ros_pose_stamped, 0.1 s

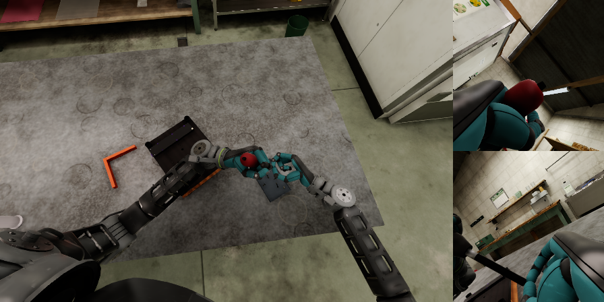R 435 -41 124, -34 89 -30, 89 41 20, 0, tips 18 41 105, 19 54 107, 7 45 62, -10 43 56. L 342 -31 287, -54 -82 19, -76 39 -51, 0, tips 35 -62 103, 20 -36 71, 6 -35 70, -9 -32 64. Base. Camera 211 22 740, 33 14 -93, 40 -92 0
right_pose: {position: {x: 0.4346, y: -0.0409, z: 0.1239}, orientation: {x: -0.383, y: -0.711, z: -0.385, w: 0.447}}
right_gripper: {position: 0.0000}
right_thumb: {thumb_x: 0.0176, thumb_y: 0.0408, thumb_z: 0.1053}
right_index: {index_x: 0.0190, index_y: 0.0536, index_z: 0.1067}
right_middle: {middle_x: 0.0069, middle_y: 0.0447, middle_z: 0.0625}
right_ring: {ring_x: -0.0101, ring_y: 0.0428, ring_z: 0.0555}
left_pose: {position: {x: 0.3416, y: -0.0307, z: 0.2871}, orientation: {x: 0.136, y: -0.621, z: 0.536, w: 0.556}}
left_gripper: {position: 0.0000}
left_thumb: {thumb_x: 0.0353, thumb_y: -0.0618, thumb_z: 0.1034}
left_index: {index_x: 0.0198, index_y: -0.0356, index_z: 0.0706}
left_middle: {middle_x: 0.0056, middle_y: -0.0346, middle_z: 0.0700}
left_ring: {ring_x: -0.0089, ring_y: -0.0316, ring_z: 0.0637}
base: {forward: 0.0000, left: 0.0000, turn_left: 0.000}

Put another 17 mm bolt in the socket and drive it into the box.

right_pose: {position: {x: 0.4354, y: -0.0385, z: 0.1245}, orientation: {x: -0.406, y: -0.683, z: -0.448, w: 0.410}}
right_thumb: {thumb_x: 0.0188, thumb_y: 0.0449, thumb_z: 0.1032}
right_index: {index_x: 0.0202, index_y: 0.0478, index_z: 0.1041}
right_middle: {middle_x: 0.0069, middle_y: 0.0447, middle_z: 0.0624}
right_ring: {ring_x: -0.0101, ring_y: 0.0429, ring_z: 0.0555}
left_pose: {position: {x: 0.3416, y: -0.0308, z: 0.2874}, orientation: {x: 0.135, y: -0.622, z: 0.536, w: 0.555}}
left_thumb: {thumb_x: 0.0347, thumb_y: -0.0638, thumb_z: 0.1027}
left_index: {index_x: 0.0215, index_y: -0.0457, index_z: 0.0557}
left_middle: {middle_x: 0.0052, middle_y: -0.0435, middle_z: 0.0579}
left_ring: {ring_x: -0.0092, ring_y: -0.0416, ring_z: 0.0548}
base: {forward: -0.0001, left: 0.0000, turn_left: 0.000}
